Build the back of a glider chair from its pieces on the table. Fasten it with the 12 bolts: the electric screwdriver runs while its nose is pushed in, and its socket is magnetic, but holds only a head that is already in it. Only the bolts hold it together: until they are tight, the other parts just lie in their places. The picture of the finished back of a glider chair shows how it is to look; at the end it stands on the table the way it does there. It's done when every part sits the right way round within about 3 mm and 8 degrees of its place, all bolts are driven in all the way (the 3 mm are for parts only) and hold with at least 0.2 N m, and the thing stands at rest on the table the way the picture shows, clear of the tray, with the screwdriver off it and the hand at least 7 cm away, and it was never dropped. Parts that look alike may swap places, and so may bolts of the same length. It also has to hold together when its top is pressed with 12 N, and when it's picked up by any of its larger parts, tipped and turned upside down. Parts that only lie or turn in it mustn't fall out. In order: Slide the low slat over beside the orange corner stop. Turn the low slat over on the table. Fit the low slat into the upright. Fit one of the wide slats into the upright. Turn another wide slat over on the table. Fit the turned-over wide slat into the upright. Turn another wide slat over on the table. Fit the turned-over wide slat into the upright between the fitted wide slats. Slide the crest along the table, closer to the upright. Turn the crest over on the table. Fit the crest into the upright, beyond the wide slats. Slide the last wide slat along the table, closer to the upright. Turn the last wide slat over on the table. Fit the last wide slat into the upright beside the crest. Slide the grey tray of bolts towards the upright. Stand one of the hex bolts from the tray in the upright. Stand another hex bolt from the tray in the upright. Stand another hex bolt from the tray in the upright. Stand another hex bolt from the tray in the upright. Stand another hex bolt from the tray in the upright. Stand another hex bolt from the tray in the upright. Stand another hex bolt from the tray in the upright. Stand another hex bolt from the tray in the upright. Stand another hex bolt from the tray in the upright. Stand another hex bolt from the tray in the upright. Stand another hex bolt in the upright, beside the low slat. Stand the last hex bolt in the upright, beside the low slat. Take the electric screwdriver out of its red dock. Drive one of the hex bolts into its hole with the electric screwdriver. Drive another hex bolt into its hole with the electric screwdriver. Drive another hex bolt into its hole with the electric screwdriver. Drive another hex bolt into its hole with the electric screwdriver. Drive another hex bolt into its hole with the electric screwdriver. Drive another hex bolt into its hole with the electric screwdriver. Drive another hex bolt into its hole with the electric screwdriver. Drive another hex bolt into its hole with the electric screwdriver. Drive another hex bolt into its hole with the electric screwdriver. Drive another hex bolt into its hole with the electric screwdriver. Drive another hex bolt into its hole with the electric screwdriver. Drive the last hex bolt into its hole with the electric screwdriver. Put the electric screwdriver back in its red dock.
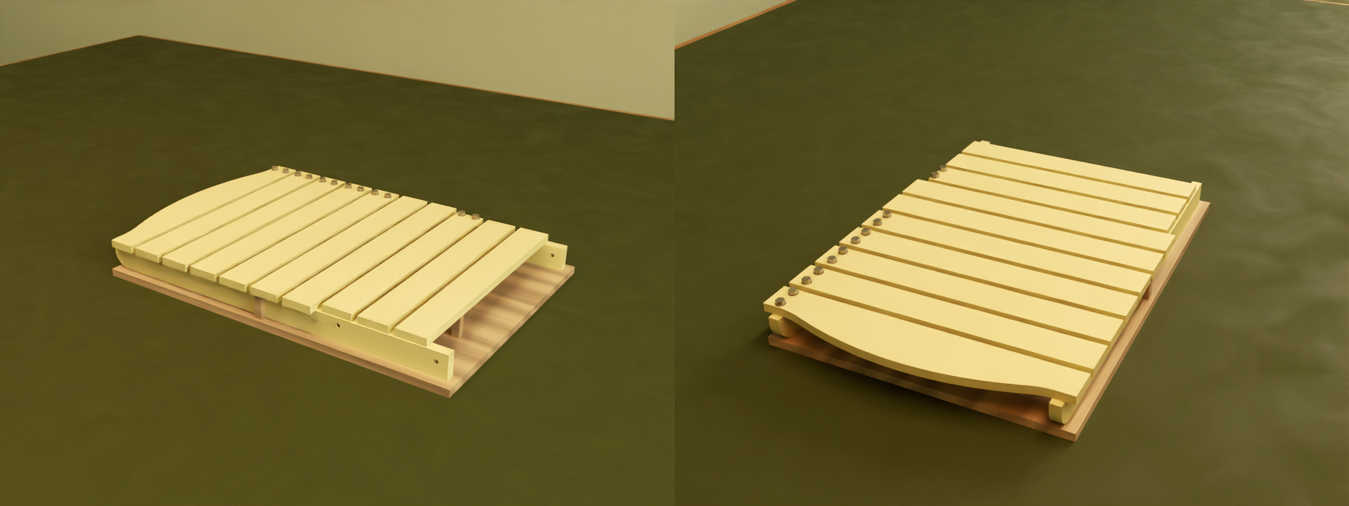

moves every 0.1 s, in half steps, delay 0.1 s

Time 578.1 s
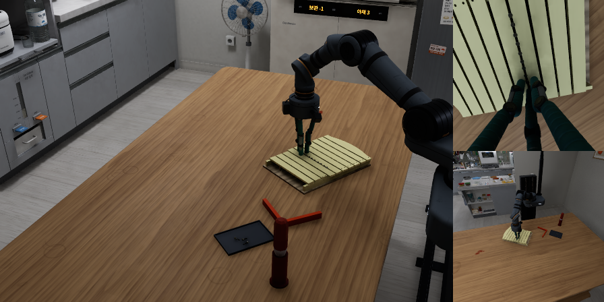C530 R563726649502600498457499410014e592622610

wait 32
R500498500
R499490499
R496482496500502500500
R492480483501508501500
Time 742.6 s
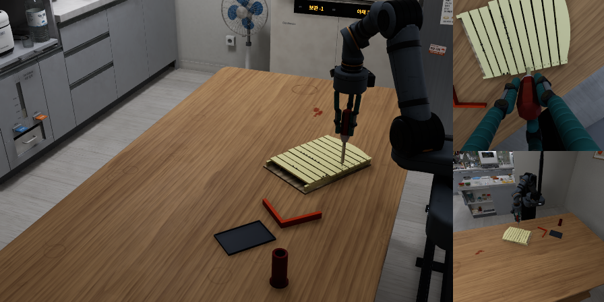C530 R592694625500600500542500591032e607592575

hold
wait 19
R500500497
R500500494
R502500493
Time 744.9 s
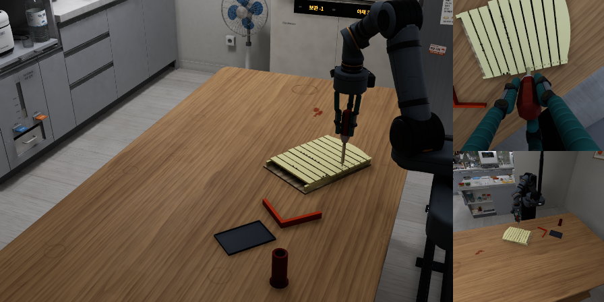C530 R592694625500600500542500591032e607592575

R502502493
R502504496
R501502499
R501502499
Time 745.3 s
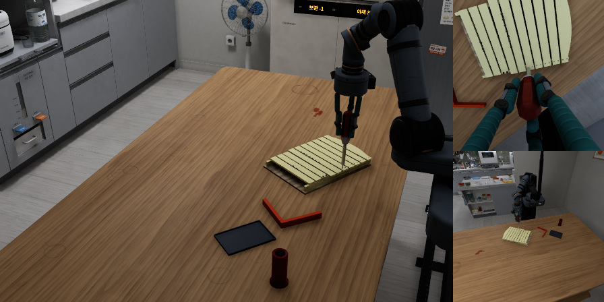C530 R593695624500600501542499591032e607592574

R501502499
R500504500
hold
R500498500
hold
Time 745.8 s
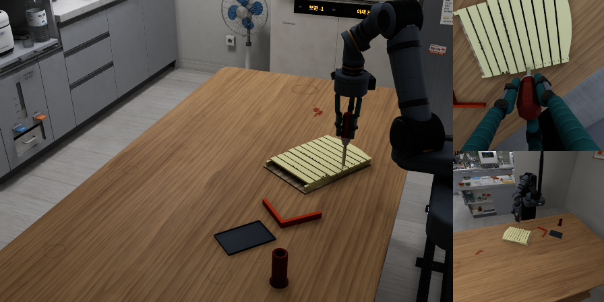C530 R593695624500600500542500591032e607592574

hold
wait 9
R499498501
hold
R500500500
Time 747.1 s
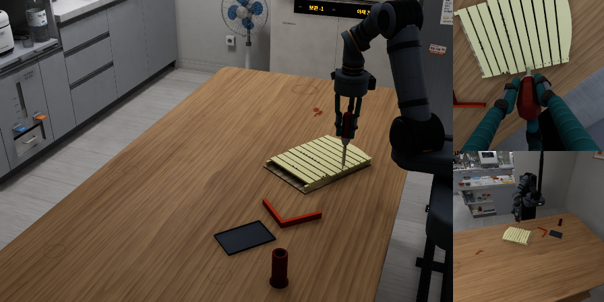C530 R593695624500600500542500591032e607592574

R501502499
R501502499
R500502500
R500504500
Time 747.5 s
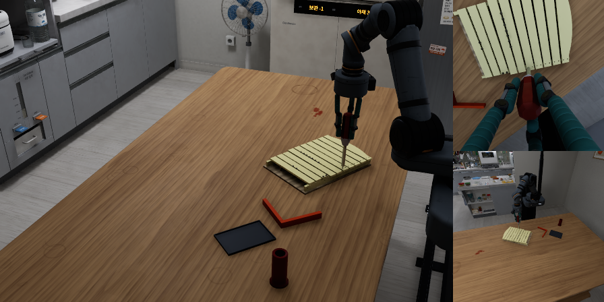C530 R593696624500600500542500591032e607592574

R500504500
R500502500
R500502500
R500502500
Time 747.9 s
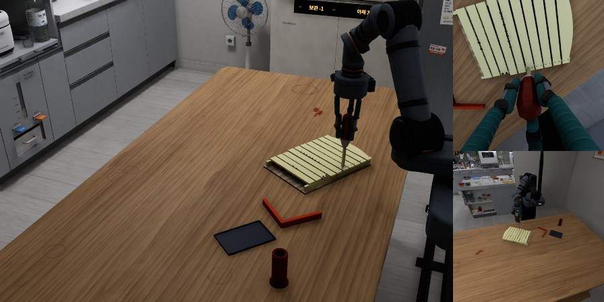C530 R593697624500600500542500591032e607593575

R500498500
hold
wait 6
R501502499
R501508499
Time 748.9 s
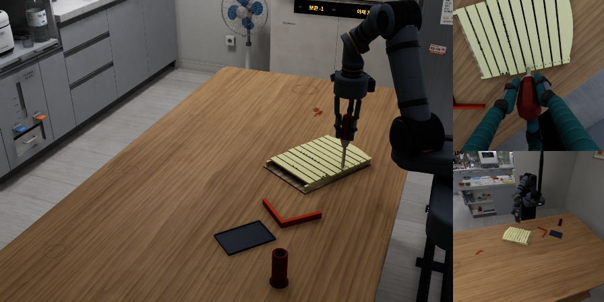C530 R593697624500600500542500591032e607593575

R500512500
R500512500
R500510500
R500510500
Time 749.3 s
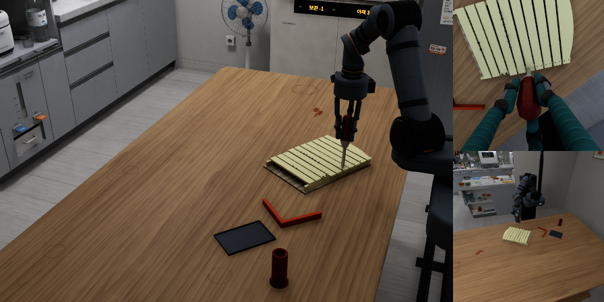C530 R593698624500600501542499591032e607593575

R500512500
hold
hold
R500514497
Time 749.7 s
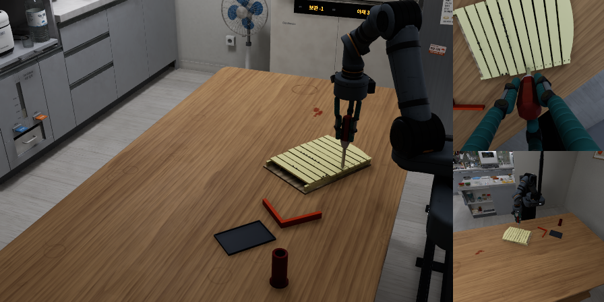C530 R593698624500600501542499591032e606593575

R499514499
hold
hold
hold
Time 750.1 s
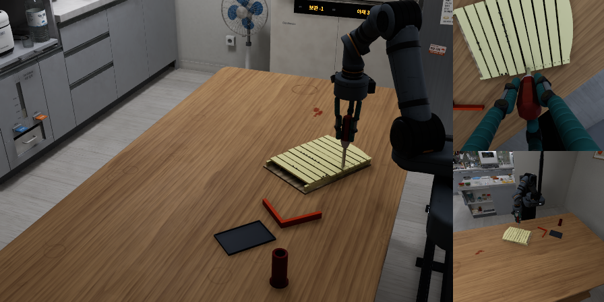C530 R593698624500600501542499591032e606593575

hold
hold
hold
hold
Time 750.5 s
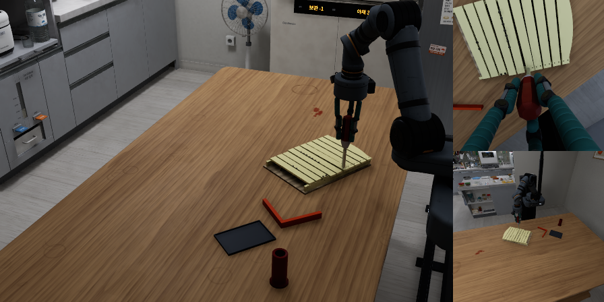C530 R593698624501600501541499591032e606593575

hold
hold
hold
hold
hold
hold
hold
hold
hold
R499514499
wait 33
R499516499
hold
R499514499
hold
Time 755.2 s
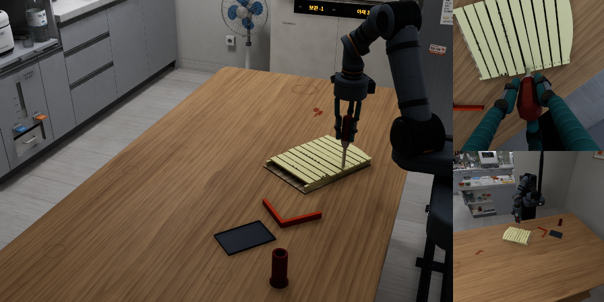C530 R593698624500600501542499591033e606593576

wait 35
R499516499
hold
R499514499
hold
hold
hold
hold
hold
hold
hold
hold
hold
hold
hold
hold
hold
hold
hold
hold
hold
hold
hold
hold
hold
hold
hold
hold
hold
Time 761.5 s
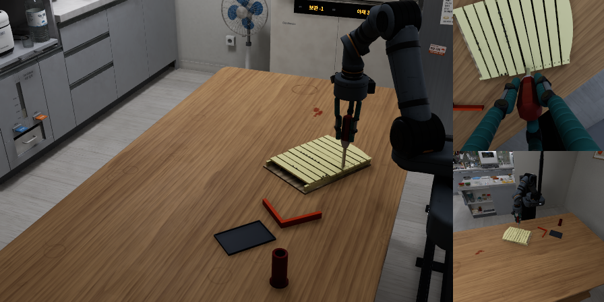C530 R593698624500600501542499591033e606593576

hold
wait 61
R499510499
R499508499
R499504499
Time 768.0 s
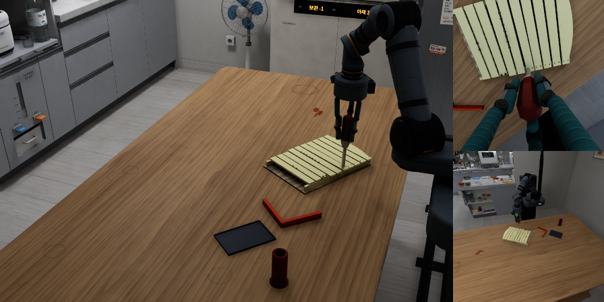C530 R593698624500600501542499591033e606593576

R500500497
R500500497
R500500497
R497498497
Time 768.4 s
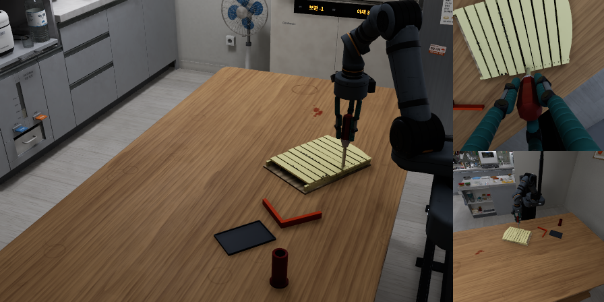C530 R593697624500600501542499591033e607593575

hold
R500498500
R501498499
hold
hold
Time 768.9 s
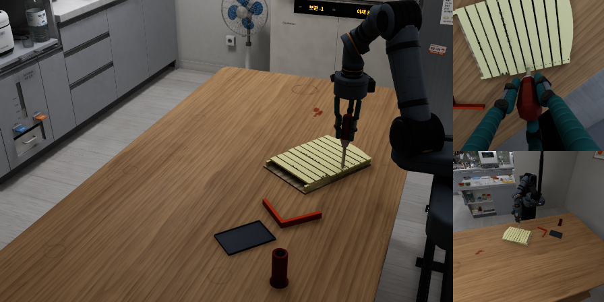C530 R593697624500600501542500591033e607593575

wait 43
R500500500
R500506500
R500510500
R500512500
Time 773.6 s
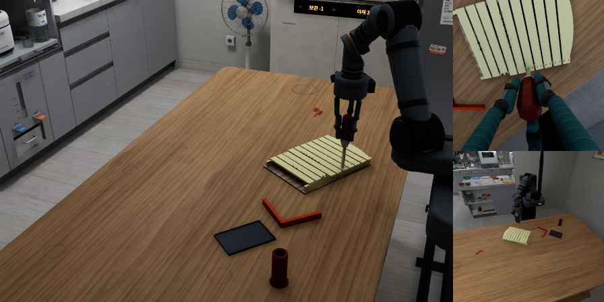C530 R593698624500600501542499591033e607593575

R500512500
hold
R500510500
hold
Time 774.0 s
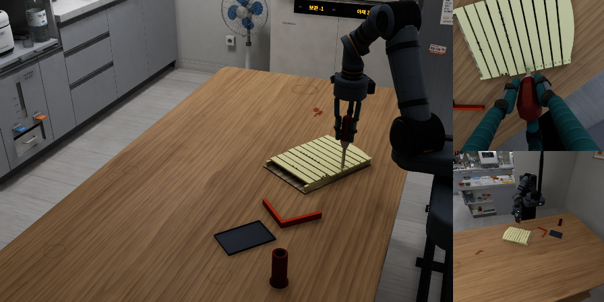C530 R593699624500600501542500591033e606593576

R500512500
hold
R500514500
hold
